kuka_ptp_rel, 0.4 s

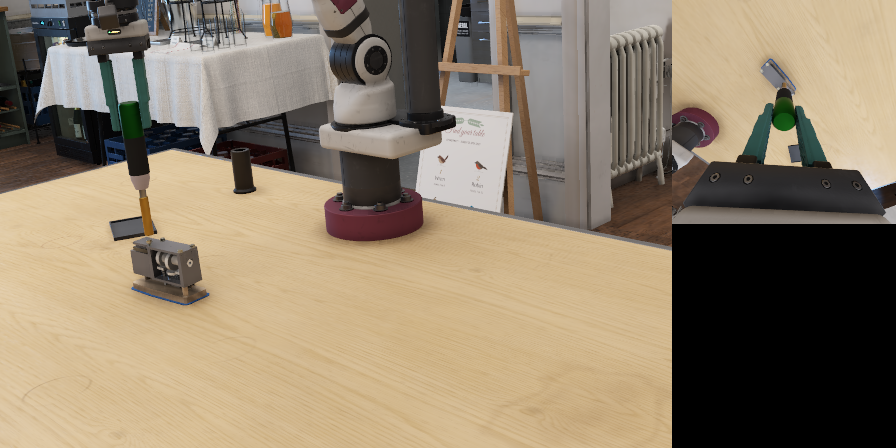R joints 7 21 85 -25 87 98, 411 -47 266, 0 0 -100, 77 -64 0, 30. Camera 1064 1154 505, -62 -73 -30, -74 66 -9

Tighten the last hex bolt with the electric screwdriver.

PTP_REL {A1 0.10, A2 0.24, A3 0.25, A4 0.24, A5 -0.63, A6 0.14}
GRIP(0.0)
